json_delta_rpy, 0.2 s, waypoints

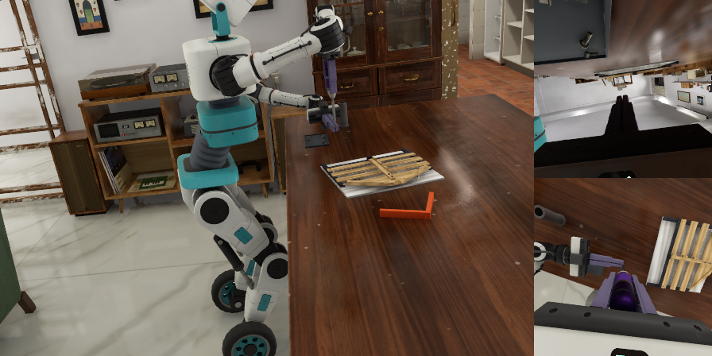R 427 -31 239, 0 0 -100, 0 -100 0, 35. L 431 -19 89, -4 -99 -13, 100 -4 0, 2. Base. Camera -128 -1794 663, 14 92 -37, 97 -20 -13

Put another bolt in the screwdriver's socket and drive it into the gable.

{"right": {"position": {"x": 0.1, "y": 0.1, "z": 1.8}, "rotation": {"roll": -0.3, "pitch": 0.1, "yaw": -0.8}, "grip": 0.00}, "left": {"position": {"x": -0.4, "y": 0.3, "z": -0.1}, "rotation": {"roll": 0.4, "pitch": 0.2, "yaw": 0.0}, "grip": 0.00}}
